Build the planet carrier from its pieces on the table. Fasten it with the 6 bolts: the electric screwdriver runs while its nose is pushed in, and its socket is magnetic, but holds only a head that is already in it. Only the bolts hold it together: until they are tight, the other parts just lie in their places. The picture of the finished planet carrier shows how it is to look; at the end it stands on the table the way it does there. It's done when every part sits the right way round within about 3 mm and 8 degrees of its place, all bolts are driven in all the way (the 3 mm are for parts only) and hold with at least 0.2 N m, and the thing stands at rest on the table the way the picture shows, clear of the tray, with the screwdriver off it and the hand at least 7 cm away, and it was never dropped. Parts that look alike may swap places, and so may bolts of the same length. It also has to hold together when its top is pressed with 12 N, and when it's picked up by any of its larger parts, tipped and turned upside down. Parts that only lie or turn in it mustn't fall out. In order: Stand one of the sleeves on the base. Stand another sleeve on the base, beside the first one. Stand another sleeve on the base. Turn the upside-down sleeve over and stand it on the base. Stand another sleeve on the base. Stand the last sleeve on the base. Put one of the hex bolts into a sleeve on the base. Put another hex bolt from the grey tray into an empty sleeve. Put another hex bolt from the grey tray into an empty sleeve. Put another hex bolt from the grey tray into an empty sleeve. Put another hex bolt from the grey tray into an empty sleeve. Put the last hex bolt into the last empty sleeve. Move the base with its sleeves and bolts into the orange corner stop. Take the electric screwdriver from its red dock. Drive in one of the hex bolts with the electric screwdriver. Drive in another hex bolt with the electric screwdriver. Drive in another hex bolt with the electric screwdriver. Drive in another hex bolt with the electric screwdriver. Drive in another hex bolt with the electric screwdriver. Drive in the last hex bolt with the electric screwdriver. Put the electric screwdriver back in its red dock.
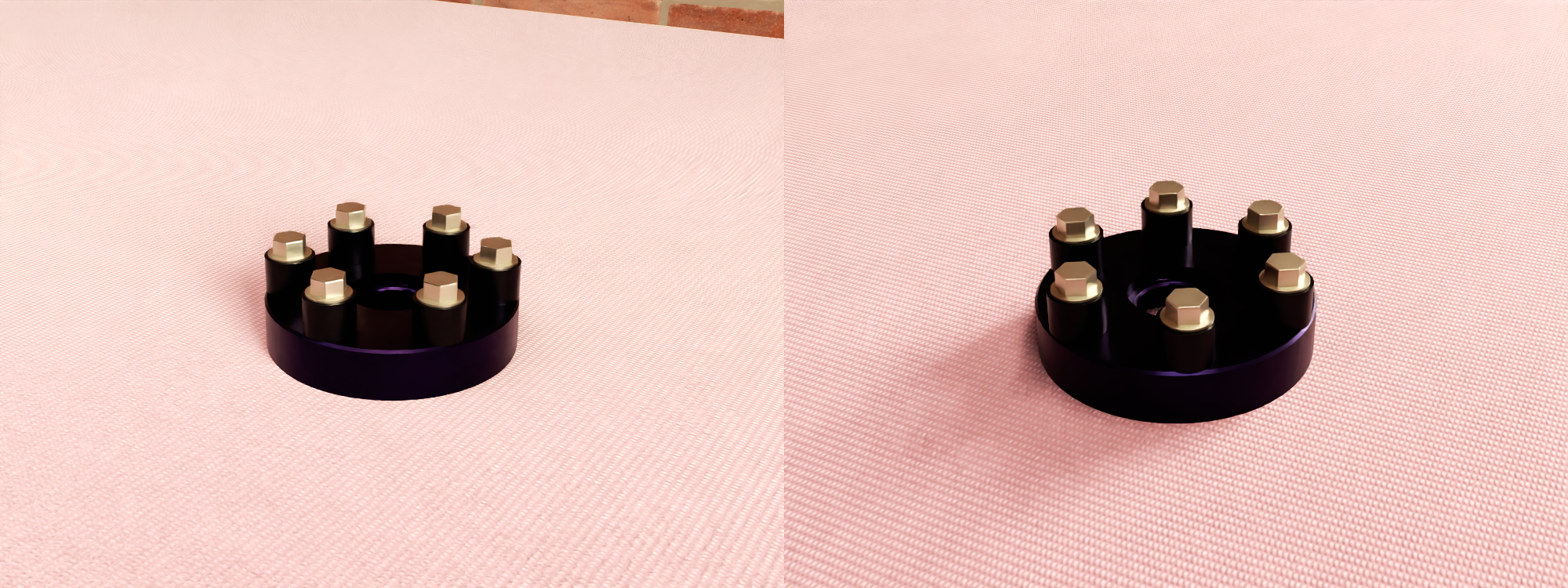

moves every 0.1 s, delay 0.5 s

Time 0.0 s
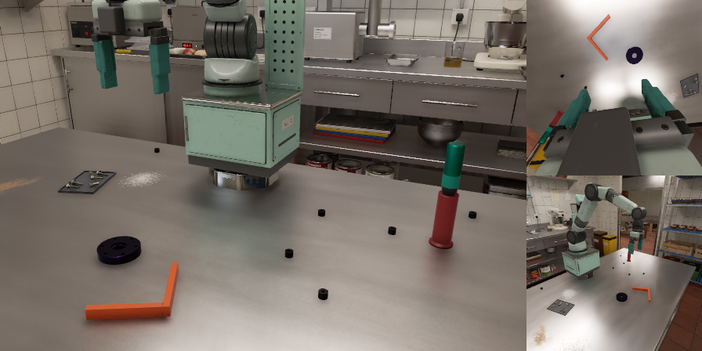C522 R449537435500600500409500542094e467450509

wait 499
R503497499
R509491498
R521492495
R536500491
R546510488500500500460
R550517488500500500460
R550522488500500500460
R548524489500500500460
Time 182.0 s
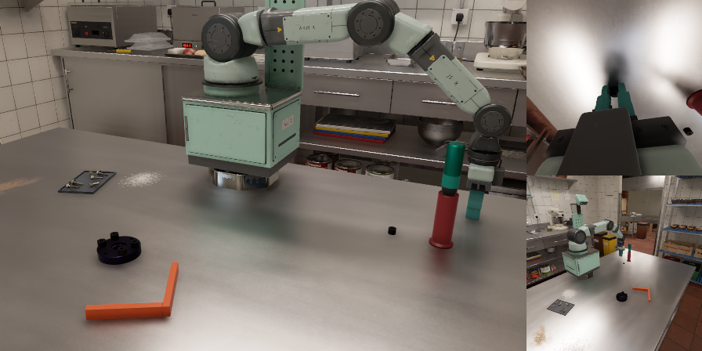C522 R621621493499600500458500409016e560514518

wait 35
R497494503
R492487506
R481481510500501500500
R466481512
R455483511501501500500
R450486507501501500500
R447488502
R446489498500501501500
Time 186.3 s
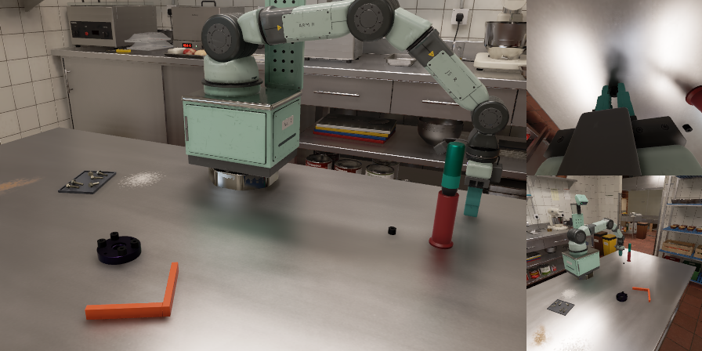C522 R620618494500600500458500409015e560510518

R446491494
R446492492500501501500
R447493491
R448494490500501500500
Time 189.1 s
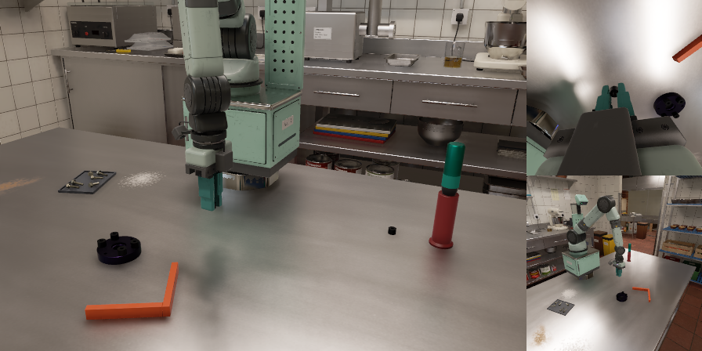C522 R470603466500600501451501413015e465467490

R466511494499502500500
R477513496
R489509498
hold
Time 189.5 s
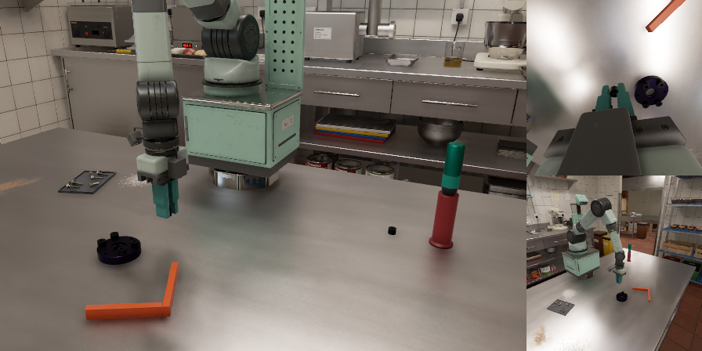C522 R448605461500600501450501414015e446471492

R499500500
R500500500
hold
hold
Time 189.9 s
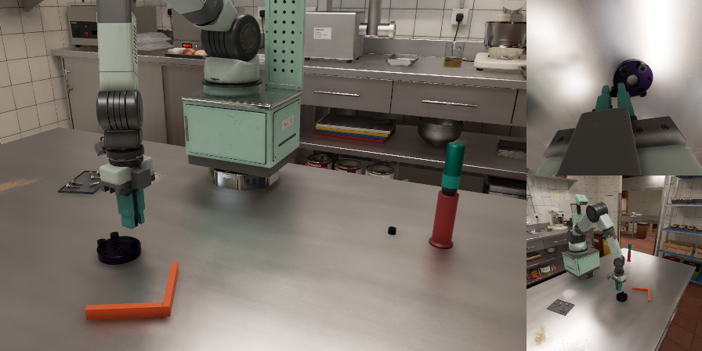C522 R434610459500600500448500415015e435478494

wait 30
R500501500
R501504499
R501508499
R501510499
R500509500
R500508500
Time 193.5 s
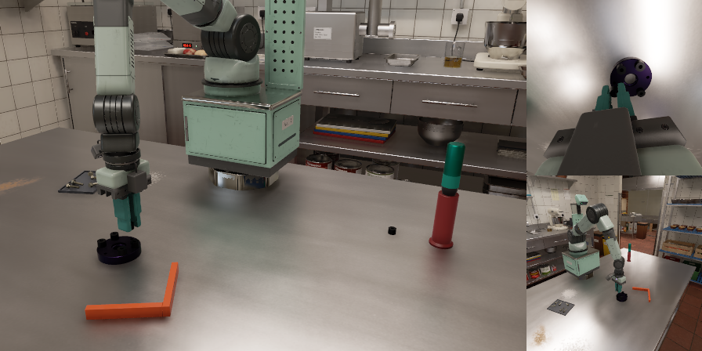C522 R432611458500600500448500415015e435478494

R500506500
R500504500
R500503500
hold
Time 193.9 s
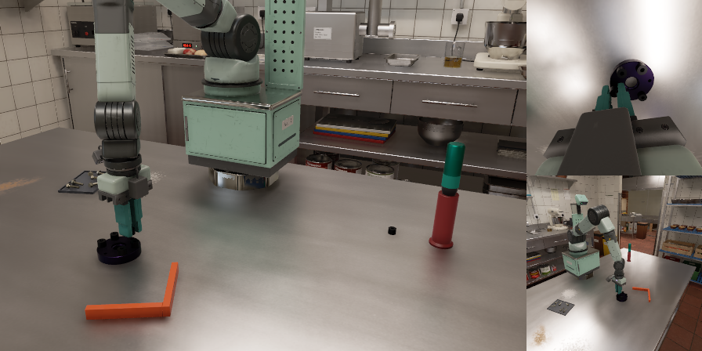C522 R433614458500600500448500415015e435481492

R500501500500500500515
hold
hold
hold
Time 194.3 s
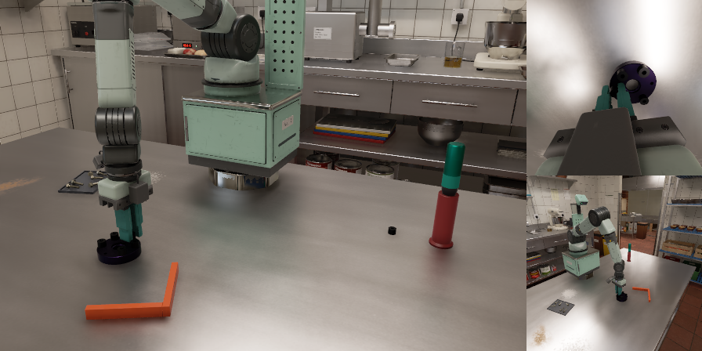C522 R433616458500600500448500415015e435483491

R500497500
R500491500
R500487500
R500486500
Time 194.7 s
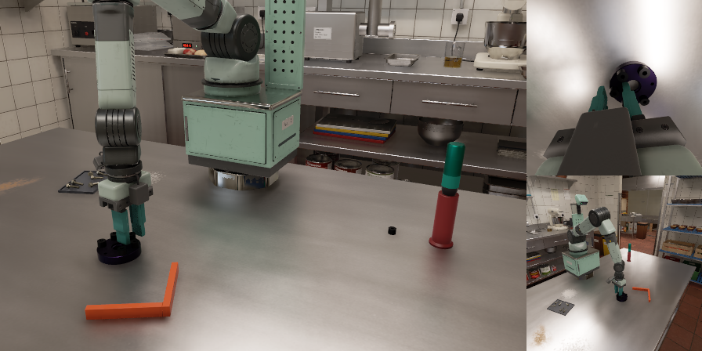C522 R433617458500600500448500415030e435483490

R500489500
R500494500
R500498500
hold
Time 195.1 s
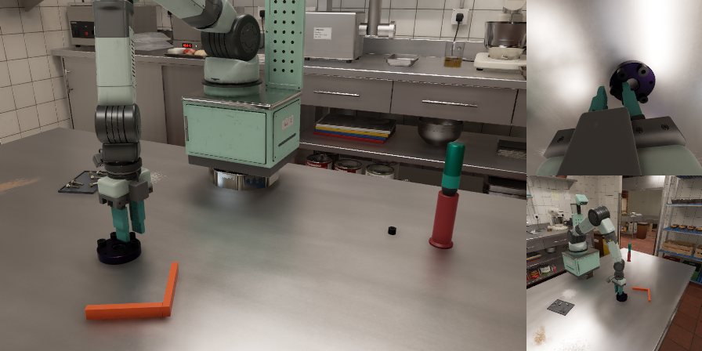C522 R433615458500600500448500415030e435482491

hold
hold
hold
hold
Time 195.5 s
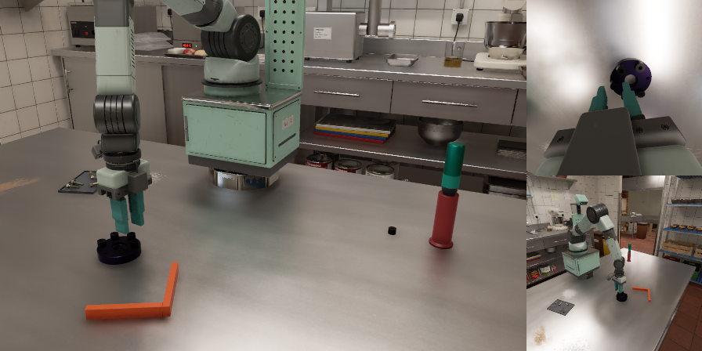C522 R433611458500600500448500415030e435478493

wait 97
R502497500
R507490501
R517484502500499500500
R533483504500498500500
R545486505
R553489505501499500500
R553492505501499500500
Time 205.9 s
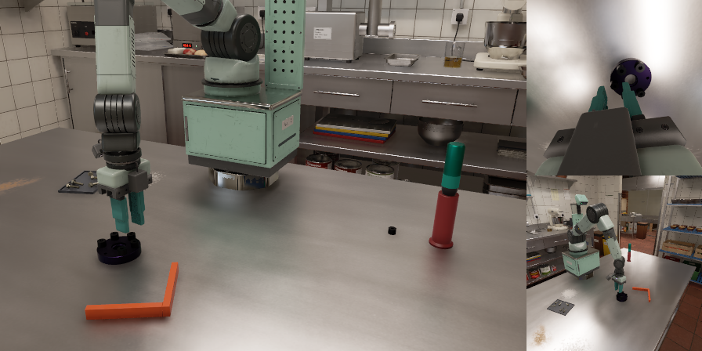C522 R433610458500600500448500415030e435478494

R555494505
R555496506500499499500
R553497506
R554498506500499500500
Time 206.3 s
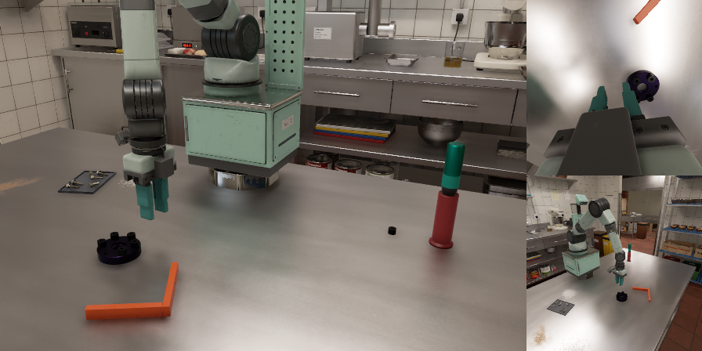C522 R448603460499600500449500414030e444471494

R554499506500499500500
R554501506500499500500
R554502506
R554502506500499499500
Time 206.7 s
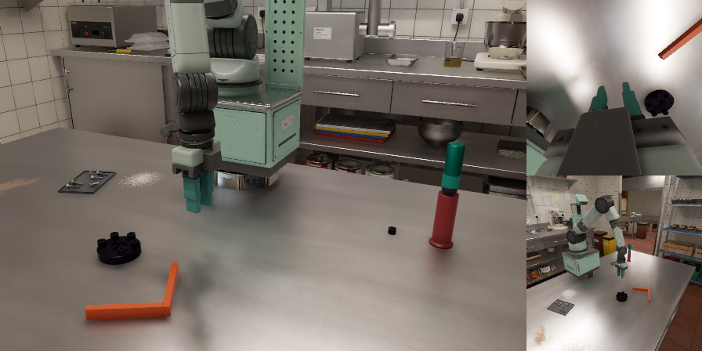C522 R471601462500600501451500413030e461467491

R554502506
R553502506500499500500
R554503506
R555503506500499500500
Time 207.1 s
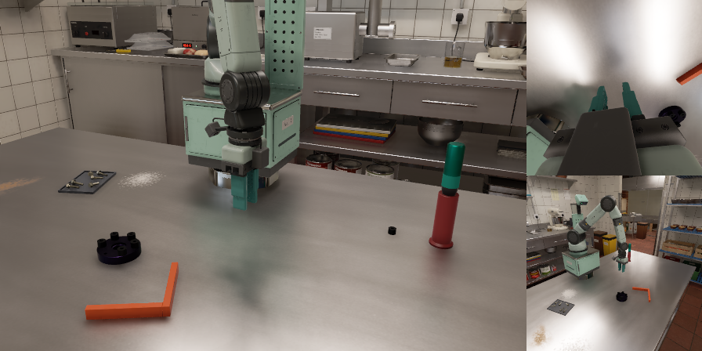C522 R494601465499600500452500412030e480465490

R554504506
R555505505500499499500
R553507505500498499500
R552508505
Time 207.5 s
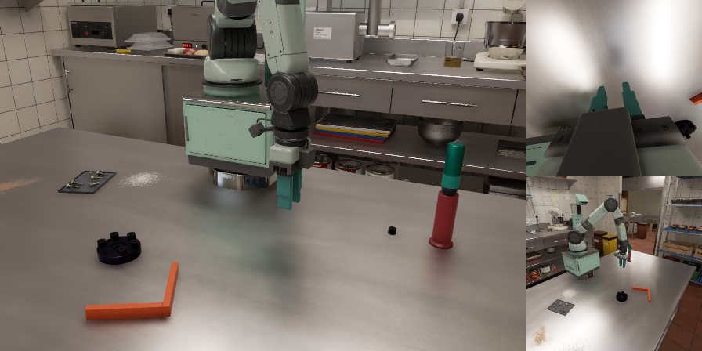C522 R516602467499600500453500412030e496467491

R553510506500499500500
R550511506500499500500
R545514505
R537516504500498500500
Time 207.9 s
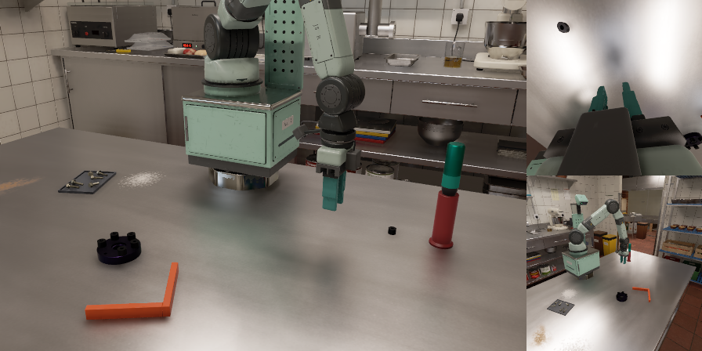C522 R539604470500600500454500411030e512471493

R525517503
R513514501
R505508500
hold
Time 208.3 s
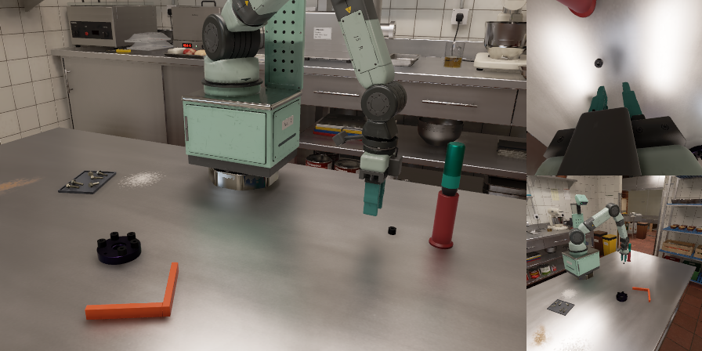C522 R560608472499600501456500410030e525478495

hold
hold
hold
hold
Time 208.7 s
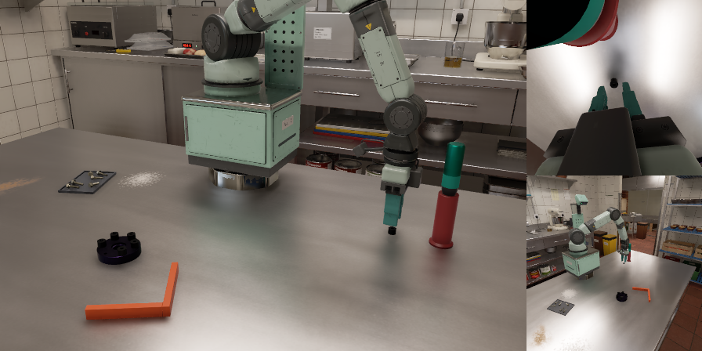C522 R569614473499600501457500410030e533486496

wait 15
R500501500500500500494
R500503500
R500506499
R500508499500499499500
R500509499
R500508500500500500500
R500507500
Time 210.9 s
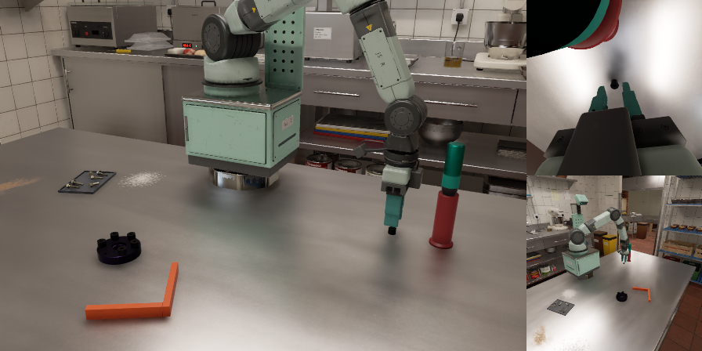C522 R569615473499600501457500410030e533487496

R500505500
R500504500
hold
R500502500
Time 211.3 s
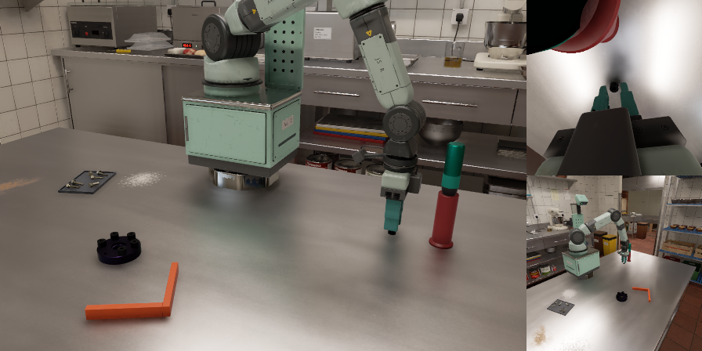C522 R569618473500600501458501409024e534489495

R500501499500500500476
hold
R500500500
hold
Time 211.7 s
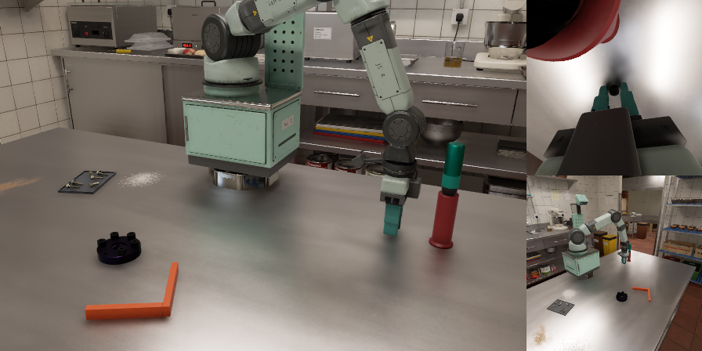C522 R569620473500600501458500409024e535491494

hold
hold
hold
hold
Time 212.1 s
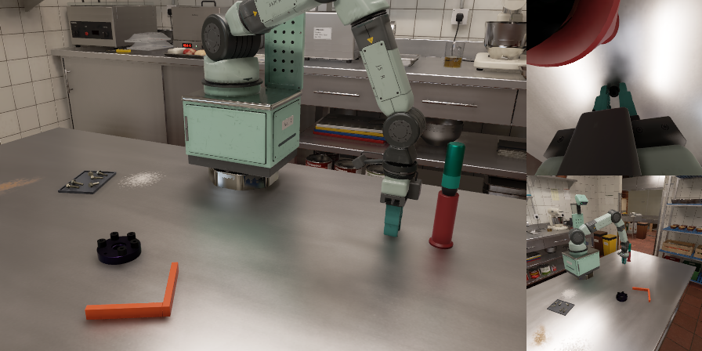C522 R569621473500600501458500409016e535491494

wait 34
R500499500
R497492499
R492482498500501500500
R480477496
R465478493500501500500
R454481490500501500500
R450486491500502500500
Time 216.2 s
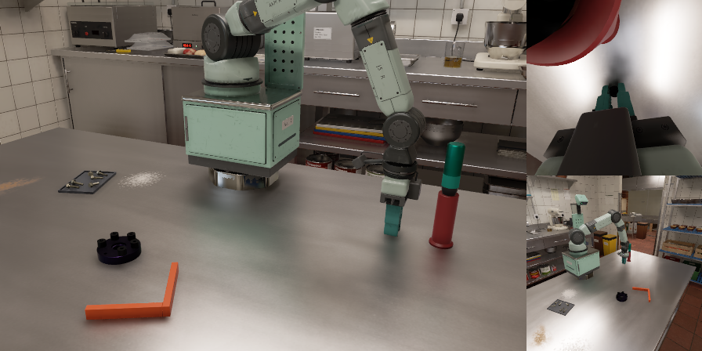C522 R569621473500600501458500409015e535491494

R448488491
R448490490
R448490489501501501500
R449492490
